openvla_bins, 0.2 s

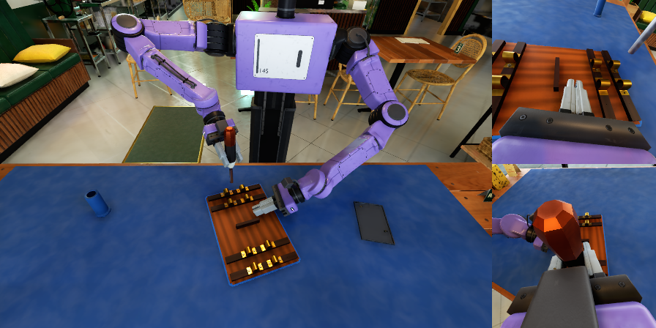R -41 -12 686, 41 90 -17, -87 32 -37, 35. L 38 151 742, -88 43 19, -17 -67 73, 3. Base. Camera 634, 2 -74 -68

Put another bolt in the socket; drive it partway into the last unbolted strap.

144 121 114 129 134 135 71 139 117 119 128 129 127 18 128 128 128
